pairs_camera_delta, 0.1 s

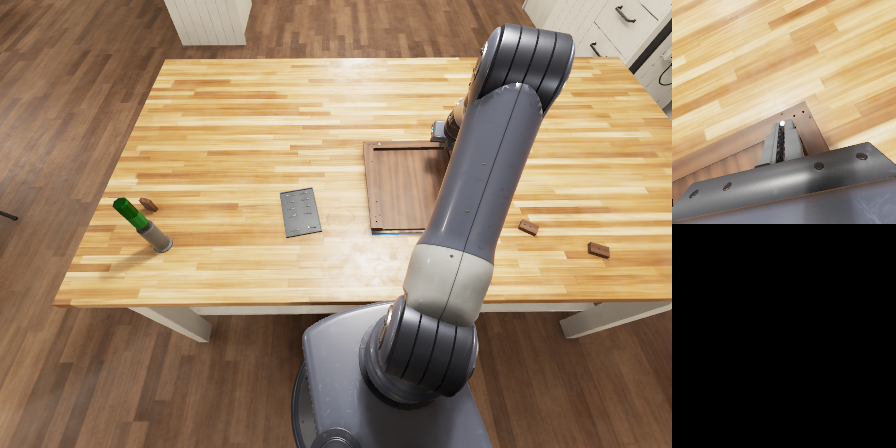R 324 -245 931, 10 0 100, 99 10 -10, 6. Base. Camera 1481, 0 -51 -86

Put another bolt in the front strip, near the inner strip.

position x=+1 y=+1 z=+2 grip=-6
